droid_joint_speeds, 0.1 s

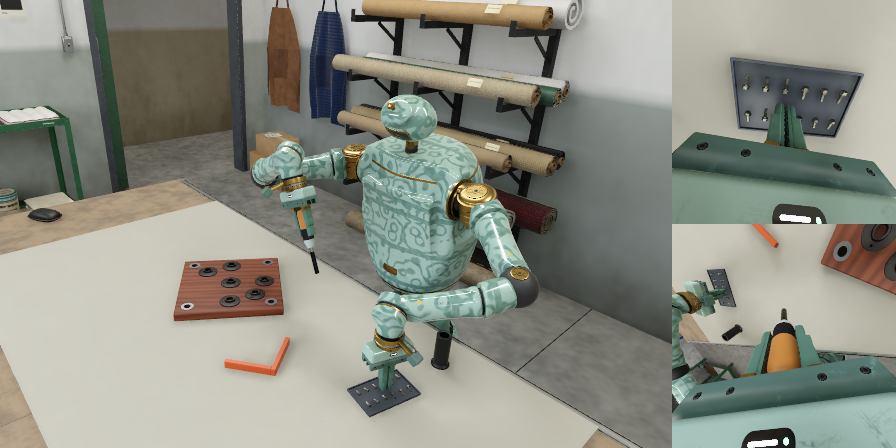R joints 93 32 -59 111 134 -115 117, 460 -56 256, 0 41 -91, 0 -91 -41, 31. L joints 80 57 -82 97 106 -97 143, 516 326 15, -1 0 -100, 96 -29 -1, 3. Torso joints 229. Base. Camera 1249 939 863, -61 -68 -42, -75 66 4

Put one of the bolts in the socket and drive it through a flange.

[0.00, 0.00, 0.00, 0.01, 0.00, 0.00, 0.00, 1.00, 0.09, 0.06, 0.01, 0.08, 0.12, -0.12, 0.05, 1.00, 0.000, 0.000, 0.000, 0.00]
